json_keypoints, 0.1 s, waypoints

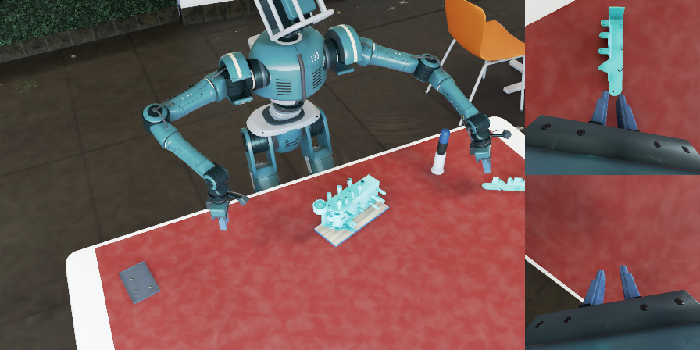R 409 -411 143, 0 0 -100, 89 -46 0, 27. L 508 582 87, 20 27 -94, 76 -65 -3, 16. Base. Camera 1616 -640 1454, -71 22 -67, 36 93 -7
{"right": {"points": [409.0, -410.6, 262.6, 387.9, -399.8, 142.6, 429.3, -421.4, 142.5]}, "left": {"points": [484.2, 549.8, 199.6, 521.9, 570.1, 86.1, 494.7, 593.8, 87.0]}, "base": [0.0, 0.0, 0.000]}

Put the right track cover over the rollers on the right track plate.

{"right": {"points": [409.6, -409.1, 262.7, 388.3, -399.2, 142.7, 429.7, -420.8, 142.6]}, "left": {"points": [490.4, 577.1, 181.4, 529.5, 600.7, 69.0, 498.9, 619.8, 68.1]}}
